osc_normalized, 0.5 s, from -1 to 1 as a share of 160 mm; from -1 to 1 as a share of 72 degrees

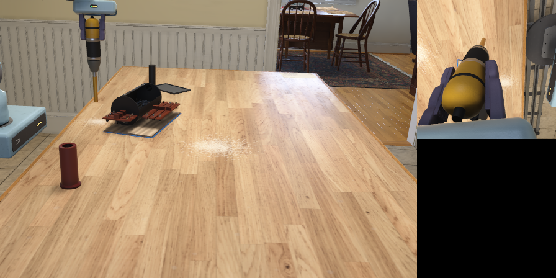R 471 -224 311, 3 -26 -96, -100 -10 0, 36. Base. Camera 832 -1459 488, -3 94 -34, 100 4 3

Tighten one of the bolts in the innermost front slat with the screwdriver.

[0.010, 0.681, -0.106, -0.001, 0.003, 0.222, 1.00, 0.000, 0.000, 0.000]
